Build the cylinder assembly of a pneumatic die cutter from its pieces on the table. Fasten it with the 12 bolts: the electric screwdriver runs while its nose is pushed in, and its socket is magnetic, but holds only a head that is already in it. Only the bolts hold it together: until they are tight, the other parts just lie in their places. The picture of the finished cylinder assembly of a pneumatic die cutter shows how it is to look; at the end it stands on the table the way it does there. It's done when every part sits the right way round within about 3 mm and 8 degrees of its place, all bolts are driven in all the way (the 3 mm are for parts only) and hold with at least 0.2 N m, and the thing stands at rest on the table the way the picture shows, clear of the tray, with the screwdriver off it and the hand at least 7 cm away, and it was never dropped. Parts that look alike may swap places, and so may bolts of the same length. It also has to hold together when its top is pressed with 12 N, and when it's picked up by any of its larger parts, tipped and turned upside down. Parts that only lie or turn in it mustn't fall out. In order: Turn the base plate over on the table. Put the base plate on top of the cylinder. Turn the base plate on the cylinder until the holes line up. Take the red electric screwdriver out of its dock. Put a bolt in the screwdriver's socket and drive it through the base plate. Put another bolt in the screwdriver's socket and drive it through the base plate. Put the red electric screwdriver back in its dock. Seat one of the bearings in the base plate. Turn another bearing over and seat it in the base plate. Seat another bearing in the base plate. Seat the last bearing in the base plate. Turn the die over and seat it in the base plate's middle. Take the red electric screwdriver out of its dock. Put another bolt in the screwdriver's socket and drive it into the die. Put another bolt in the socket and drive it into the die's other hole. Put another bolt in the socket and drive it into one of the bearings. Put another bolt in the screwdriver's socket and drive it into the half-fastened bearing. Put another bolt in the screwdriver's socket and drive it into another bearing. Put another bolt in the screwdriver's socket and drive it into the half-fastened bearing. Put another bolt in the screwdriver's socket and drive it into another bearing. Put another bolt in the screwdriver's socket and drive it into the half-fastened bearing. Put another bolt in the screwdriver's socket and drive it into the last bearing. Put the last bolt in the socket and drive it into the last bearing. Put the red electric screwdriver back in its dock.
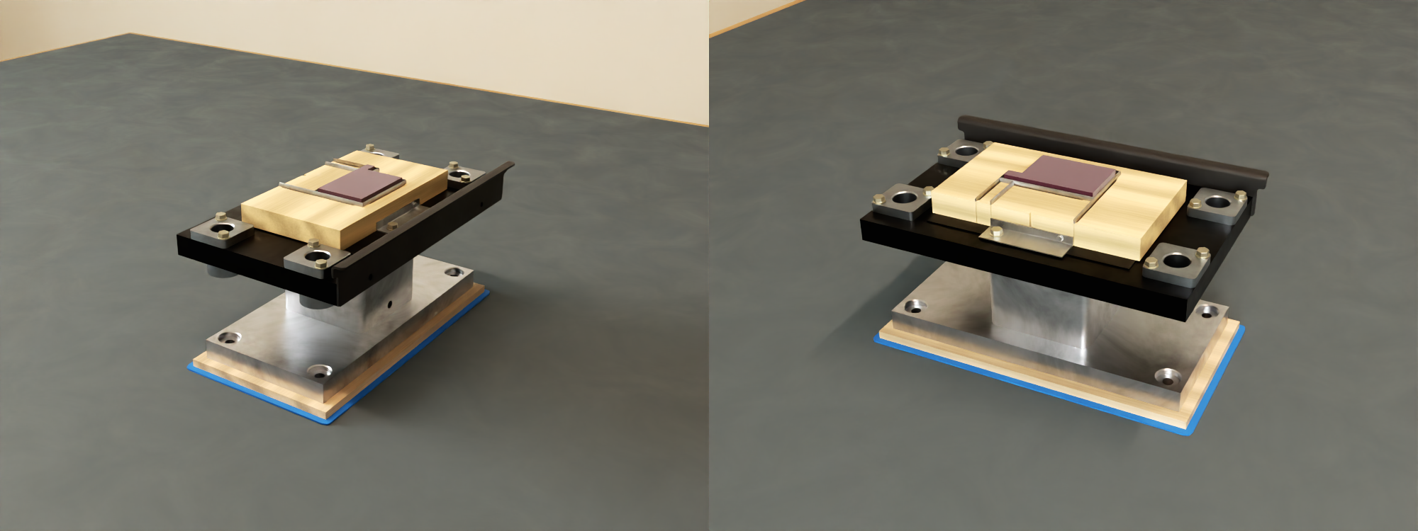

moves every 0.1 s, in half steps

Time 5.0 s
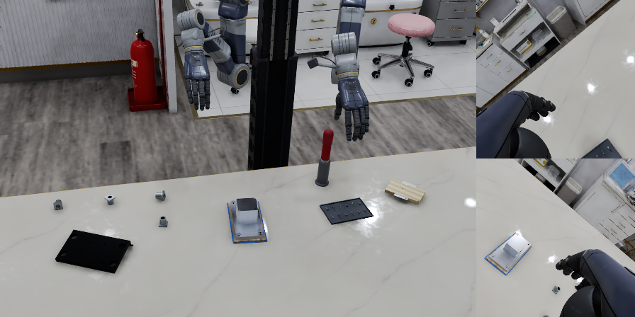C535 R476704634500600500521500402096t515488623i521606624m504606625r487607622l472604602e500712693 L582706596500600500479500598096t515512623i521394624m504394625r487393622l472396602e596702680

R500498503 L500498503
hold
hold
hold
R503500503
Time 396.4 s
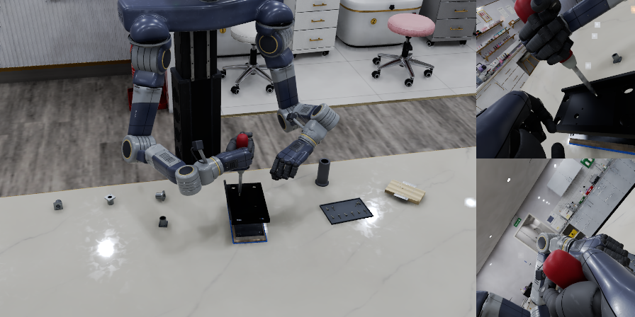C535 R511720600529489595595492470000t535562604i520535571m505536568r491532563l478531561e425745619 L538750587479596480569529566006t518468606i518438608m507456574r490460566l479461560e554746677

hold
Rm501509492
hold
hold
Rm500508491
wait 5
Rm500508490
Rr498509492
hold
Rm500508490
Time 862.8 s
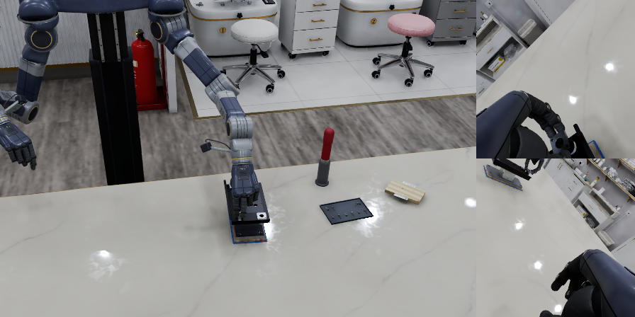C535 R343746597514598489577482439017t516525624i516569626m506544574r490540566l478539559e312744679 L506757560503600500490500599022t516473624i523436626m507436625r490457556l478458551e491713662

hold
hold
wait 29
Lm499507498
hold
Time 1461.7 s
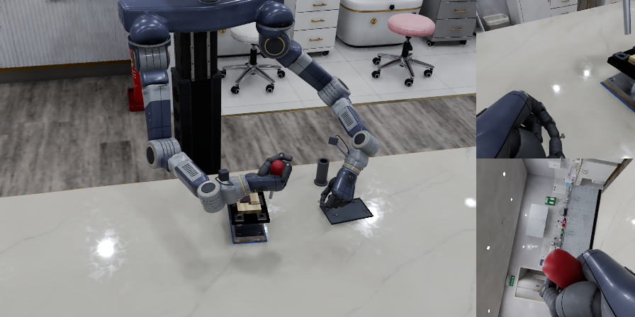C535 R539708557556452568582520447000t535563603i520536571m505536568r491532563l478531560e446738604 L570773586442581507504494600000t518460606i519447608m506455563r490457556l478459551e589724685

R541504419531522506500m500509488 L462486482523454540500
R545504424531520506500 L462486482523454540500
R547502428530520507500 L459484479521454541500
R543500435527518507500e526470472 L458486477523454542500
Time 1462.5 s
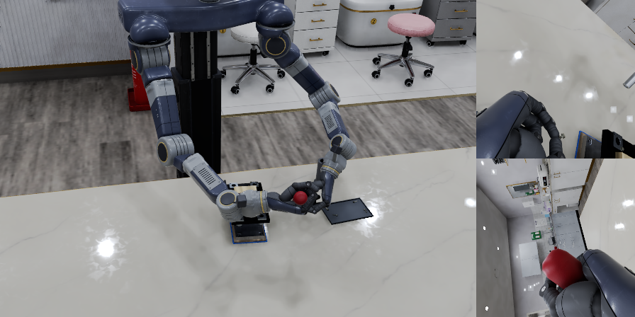C535 R555709532570439537569543442000t535563603i520536571m505536568r491532563l478531560e457729595 L552766576410535473458448574000t518460606i519448608m506455563r490457556l478459551e582731689

L470492490515468530500
Ri502510484m501509488 L477494491511478520500
R499498501 L484496493507486513500
R499498501
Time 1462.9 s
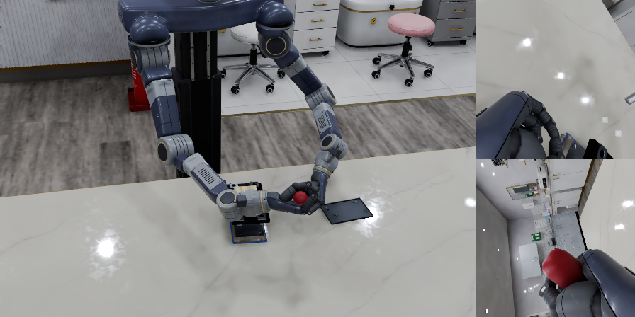C535 R555709532570439536568544441000t535563603i520536571m506536568r491532563l478531560e457729595 L548765574411525462455437563000t518460606i519448608m506455563r490457556l478459551e579734690

L496498501501498501500
hold
Rm500509488
hold
Lt501494497i502508495m500500501r500500501
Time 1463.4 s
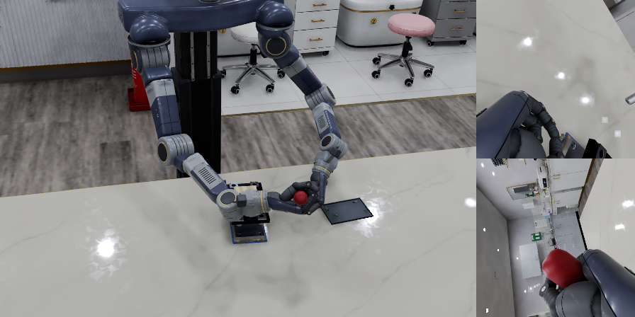C535 R555709532570439536568544441000t535563603i520536571m506536568r491532563l478531560e457729595 L548764574411525462455436563000t518460606i519448608m506455563r490457556l478459551e579734690

Lt502488493i503512491
Lt502485491i503515489
hold
Lt502484491m500500499r500499499
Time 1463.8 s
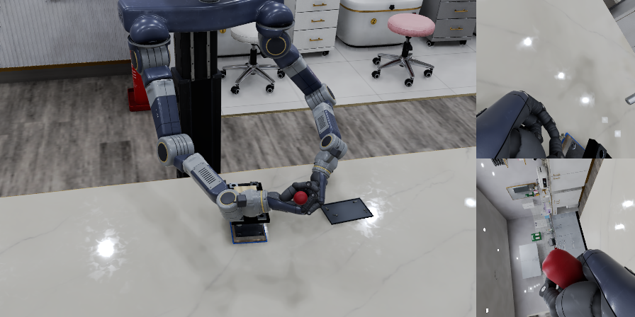C535 R555709532570439536568544441000t535563603i520536571m506536568r491532563l478531560e457729595 L548764574411525462455436563000t518460606i519448608m506455564r490458557l478459551e579734690

hold
Li504516488
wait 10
Rm499509488
Li504516487
hold
Rm500509488
hold
hold
hold
Rr498511491
hold
hold
hold
Rm501509488
hold
hold
Rr499512492
hold
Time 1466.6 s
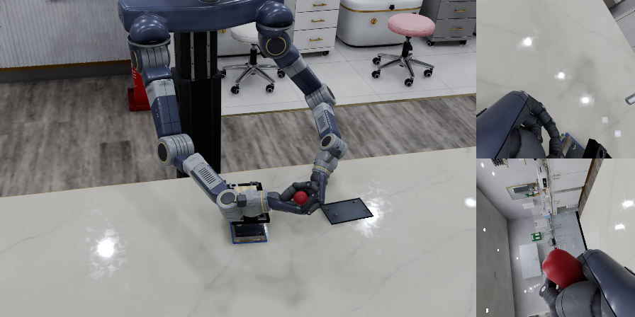C535 R555709532570439536568544441000t535563603i520536571m506536568r490532563l478531560e457729595 L548764574411525462455436563000t517460606i519447608m506455563r490457556l478459551e579734690

R499500504500500503500 L499498501t502485491
R500504508500502503500m500509488 L499496501499498496500
R503518517501506507500 L499496499499494493500
R507532527500510511500 L497492494496492490500
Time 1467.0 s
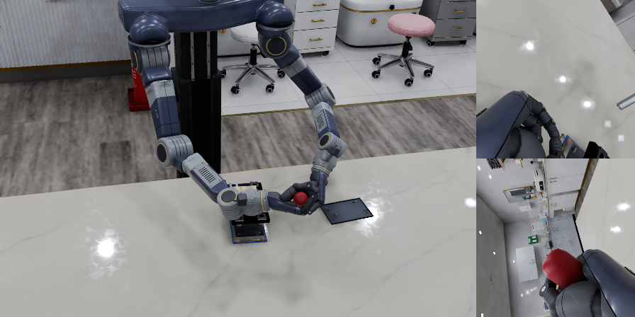C535 R556712534574441533565547440000t535563603i520536571m506536568r491532563l478531560e456731597 L548764573413528459451439562000t517460606i519448608m506455563r490457556l478459551e579734690

R508538537499512513500r499511491 L496490493496490487500
R510536541500510514500 L497488494496488487500
R508532537500508511500 L497490494497490489500e500500500
R506524528500506508500 L497494494497494492500
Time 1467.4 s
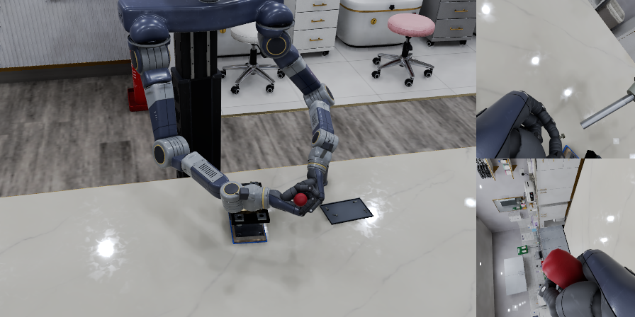C535 R558721541581448528556552435000t535563603i520536571m506536568r491532563l478531560e452737605 L548762571419534452442445560000t517460606i519448608m506455563r490457556l478459551e578734691

R503516520500504506500 L497496497499496496500
R500506511
R499500507r499512492
hold
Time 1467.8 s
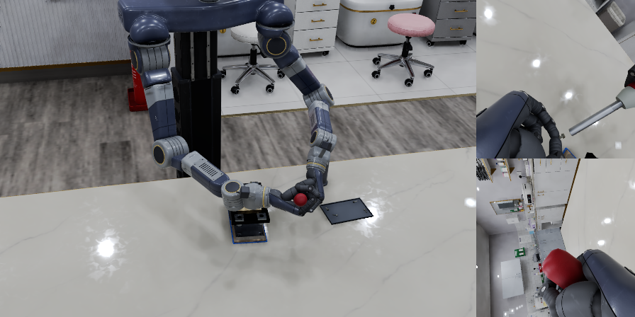C535 R559723543582449527554552434000t535563603i520536571m506536568r491532563l478531560e451739607 L548762571420535451440446559000t517460606i519448608m506455563r490457556l478459551e577735691

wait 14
Li504516486
hold
hold
hold
Rm499509488
hold
Lt502486491
Rm500509488
hold
hold
hold
hold
hold
hold
hold
Rm501509488 Lt502486492
hold
L497496500i504517486
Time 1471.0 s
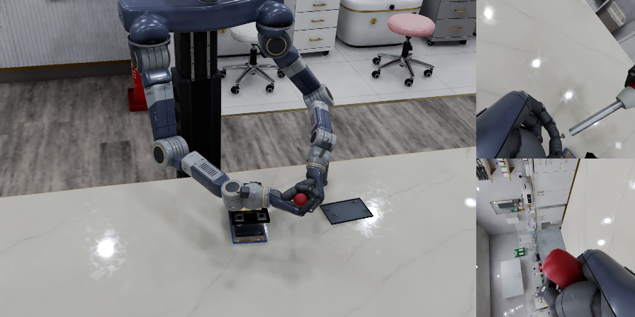C535 R559723543582449527554552435000t535563603i520536571m506536568r491532563l478531560e451739607 L548762571420535451440446559000t517460606i519448608m506455563r490457556l478459551e577735691

L496494496
L494492494
L494494494
L497494497
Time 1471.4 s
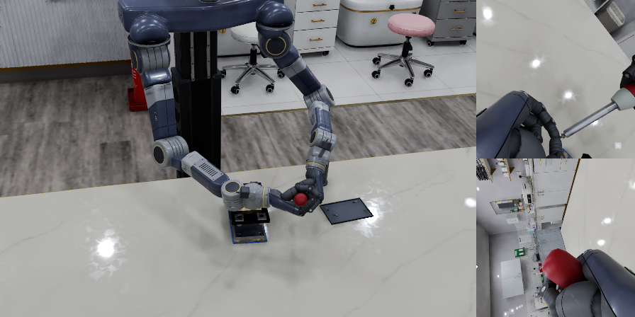C535 R559723543582449527554552435000t535563603i520536571m506536568r491532563l478531560e451739607 L547761569420535451440446559000t518460606i519448608m506455563r490457556l478459551e578735689

L499496499
Rm500509488 L499496499
hold
L497498500
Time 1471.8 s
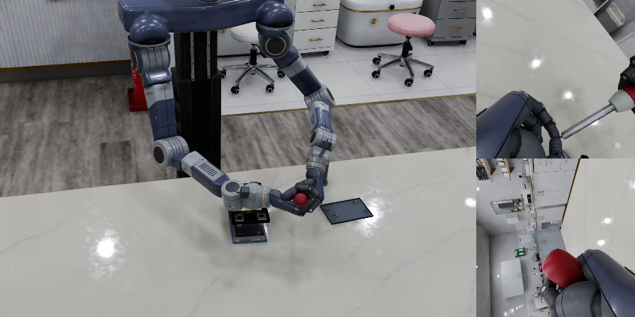C535 R559723543582449527554552434000t535563603i520536571m506536568r491532563l478531560e451739607 L547761568420535451440446559000t518460606i519448608m506455563r490457556l478459551e578734688

hold
hold
hold
hold
Rr499511491
hold
hold
hold
hold
hold
Ri501510484
hold
hold
Rr499512492
hold
Ri503510484m499509488
hold
hold
hold
Rm500509488
hold
hold
hold
hold
Rm501509488
hold
Li504517485
hold
hold
hold
hold
hold
hold
Rm500509488
Rr498511492
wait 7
L499500501t501493496i502509493
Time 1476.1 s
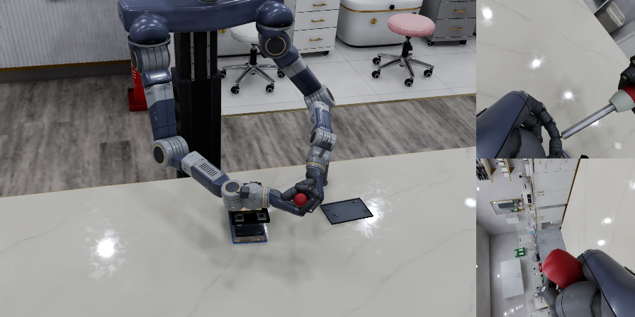C535 R559723543582449527554552434000t535563603i520536571m506536568r490532563l478531560e451739607 L547761568420535451440446559000t518460606i519448608m506455563r490457556l478459551e578734688

Rr499511491 Lt500501500i500501500
Lt500502500i500499500
Lt500503500i500497500
Lt500504500i500495500
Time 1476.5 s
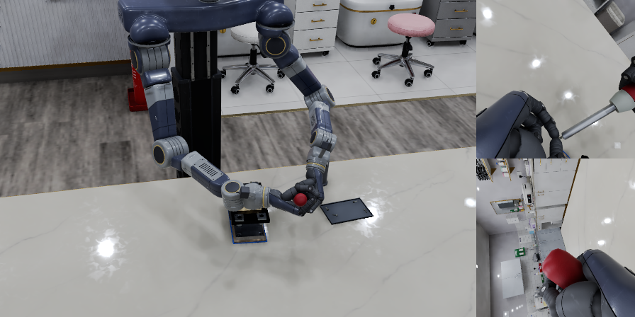C535 R559723543582449527555552435000t535563603i520536571m506536568r491532563l478531560e451739607 L547761568420535451440446559000t518462606i519446608m506455563r490457556l478459551e578734688

Rr499512492 Lt500506500i499492500m500501503r500501502l500501502
Lm500501506r500500504l500501504
Li499496500m500500507r500501504l500501503
Lm500500506r500503504l501501505
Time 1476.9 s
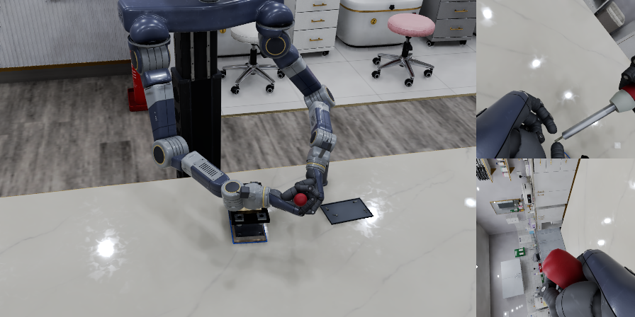C535 R559723543582449527554552435000t535563603i520536571m506536568r491532563l478531560e451739607 L547761568420535451440446559005t518467606i518439608m506456569r490458560l478460555e578734688

Rm499509488 Lm500500505r500503504
Lm500500502r500502504l501501504
Lm500500502r500500502l500500502
R497496500 Lm500500502r500500502
R499494496l501509489 Ll500500501
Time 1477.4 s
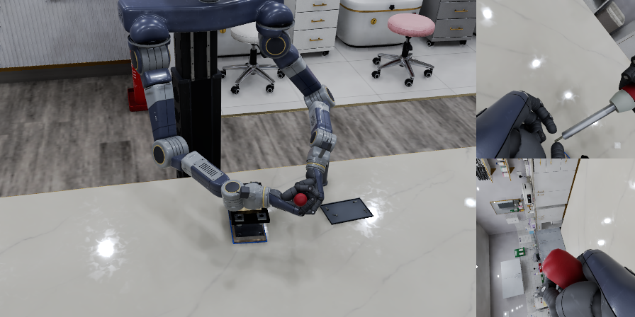C535 R559722543582449527554552435000t535563603i520536571m505536568r491532563l478531560e451739607 L547761568420535451440446559005t518467606i518438608m506457573r490460564l478461559e578734688

R497490494499500501500m500509488 L497500503r500499502
R493484493497498500500 L499502507
R484480499492492497500 L499504510499502499500
R472476511483484494500m501509488 L499504510496506496500
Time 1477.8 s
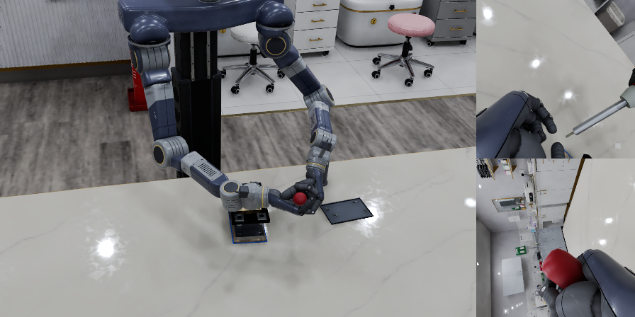C535 R557720542580449531557550434000t535563603i520536571m505536568r491532563l478531560e452738605 L547762569420535451440446559005t518468606i518438608m506457574r490460566l479461560e578735689

R459474527476476490500 L501502507493512490500
R448472538470470487500 L504498504490520482500
R442472549465464484500 L504492501485528473500
R436468555460460483500 L504484496477534469500
